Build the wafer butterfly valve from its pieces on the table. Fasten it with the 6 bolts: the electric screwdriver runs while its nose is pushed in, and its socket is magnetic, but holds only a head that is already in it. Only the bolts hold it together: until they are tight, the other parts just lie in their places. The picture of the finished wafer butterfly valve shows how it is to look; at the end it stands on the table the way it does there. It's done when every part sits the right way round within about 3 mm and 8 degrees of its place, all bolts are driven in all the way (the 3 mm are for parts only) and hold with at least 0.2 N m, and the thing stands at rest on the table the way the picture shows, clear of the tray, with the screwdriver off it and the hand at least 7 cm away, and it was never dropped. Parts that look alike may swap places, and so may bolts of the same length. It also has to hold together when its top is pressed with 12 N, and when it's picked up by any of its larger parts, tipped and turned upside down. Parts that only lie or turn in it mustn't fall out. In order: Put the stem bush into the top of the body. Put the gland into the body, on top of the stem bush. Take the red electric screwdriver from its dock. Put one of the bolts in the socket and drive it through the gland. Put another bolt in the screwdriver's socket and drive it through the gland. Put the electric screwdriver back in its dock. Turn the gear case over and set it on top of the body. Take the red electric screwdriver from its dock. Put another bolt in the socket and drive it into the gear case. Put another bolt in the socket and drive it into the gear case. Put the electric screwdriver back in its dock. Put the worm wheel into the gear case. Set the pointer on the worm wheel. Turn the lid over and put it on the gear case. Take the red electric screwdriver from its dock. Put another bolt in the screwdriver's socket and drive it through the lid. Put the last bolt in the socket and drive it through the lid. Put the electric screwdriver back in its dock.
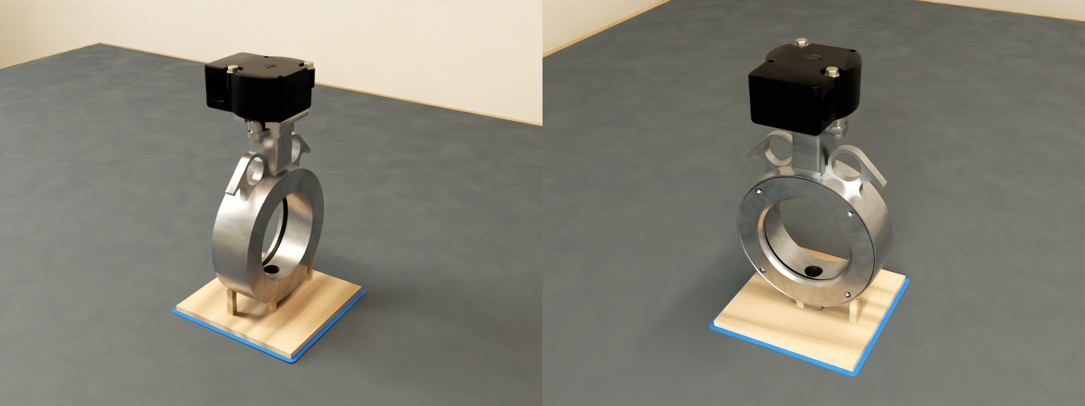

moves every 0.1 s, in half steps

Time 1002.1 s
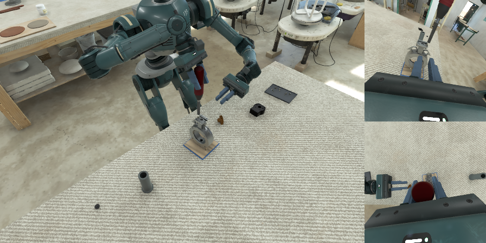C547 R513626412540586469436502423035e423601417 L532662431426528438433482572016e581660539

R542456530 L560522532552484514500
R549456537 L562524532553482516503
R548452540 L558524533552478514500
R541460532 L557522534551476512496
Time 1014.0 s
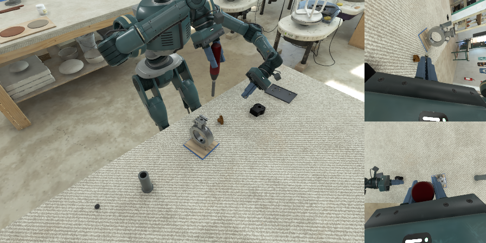C547 R527612422540586469436502423035e441592419 L561673447433550445431431521003e591649554

L442476467447526489500
L440476468446524487500
L441478470444520488500
L442480469443518486500
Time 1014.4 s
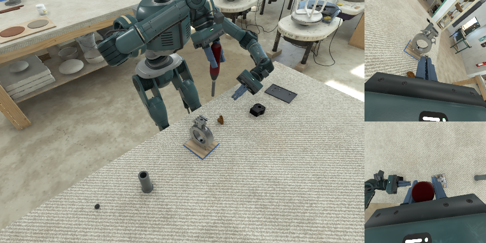C547 R527612422540586469436502423035e441592419 L547668440427532440432455558003e586657549

L444478468443516486500
L444478468445512485500
L444478468450510487500
L443476466458508488500
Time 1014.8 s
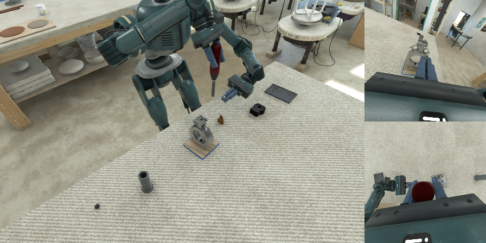C547 R527612422540586469436502423035e441592419 L535663433423515438436489576003e578666543

L439476461473506492500
L444476462486504498500
L458482469
L474488481
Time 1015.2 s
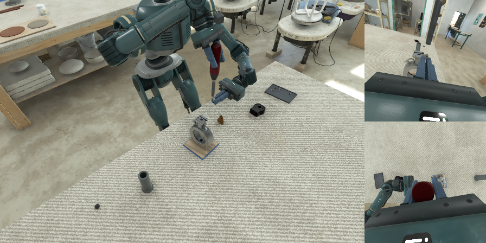C547 R527612422540586469436502423035e441592419 L524658426422511438438499578003e572667534

L488494492
hold
hold
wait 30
R499500503
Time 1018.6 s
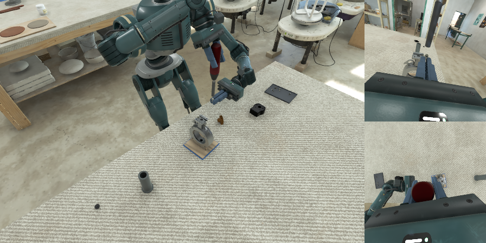C547 R527612422540586469436502423035e441592419 L523658425422511438438498578003e572667533

R499508507
R499516507
R500516504
R501514502
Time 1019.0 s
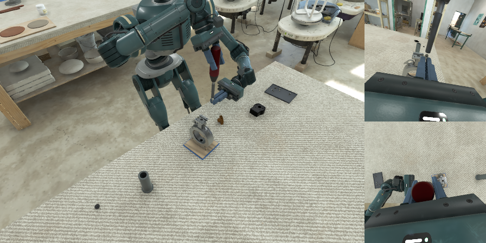C547 R527616423540586469436502423035e440593419 L523658425422511438438498578003e572667533

R501512502 L500498500
R501508502
R500506500
R500506500
